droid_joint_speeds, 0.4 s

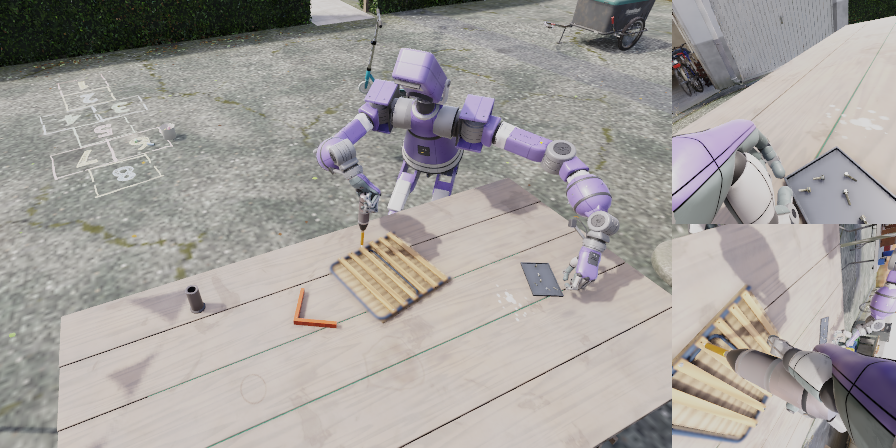R joints 105 22 -43 81 79 -83 -104, 654 -25 203, 74 24 -63, -56 75 -36, 0, tips 70 93 79, 21 39 85, 5 39 74, -12 43 47. L joints 107 82 -90 53 -46 46 151, 504 614 31, 8 -30 -95, -97 -23 -1, 4, tips 18 -33 106, 18 -61 108, 7 -44 74, -10 -40 66. Torso joints 299. Base. Camera 1641 343 1063, -69 -33 -64, -42 91 -1

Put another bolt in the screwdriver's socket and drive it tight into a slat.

[-0.02, 0.02, 0.00, 0.03, 0.00, 0.00, 0.00, 1.00, 0.000, 0.000, 0.000, 0.000, 0.000, 0.000, 0.000, 0.000, 0.000, 0.000, 0.000, 0.000, 0.00, 0.00, 0.00, 0.00, 0.00, 0.00, 0.00, 0.96, 0.000, 0.000, 0.000, 0.000, 0.000, 0.000, 0.000, 0.000, 0.000, 0.000, 0.000, 0.000, 0.000, 0.000, 0.000, 0.000]
